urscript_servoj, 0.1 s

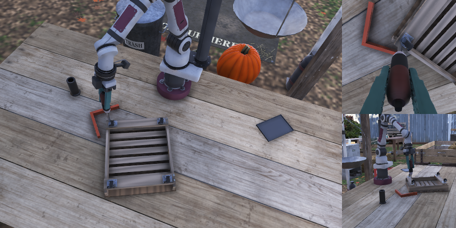R joints 26 11 113 -16 52 -5, 339 -172 205, 16 -10 -98, 55 83 0, 30. Camera 806 200 986, -54 -13 -83, -33 94 7
servoj([0.4514, 0.1983, 1.9786, -0.2784, 0.9121, -0.0807])
rq_move(160)

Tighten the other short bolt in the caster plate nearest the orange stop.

servoj([0.4524, 0.2040, 1.9892, -0.2754, 0.8933, -0.0742])
rq_move(255)
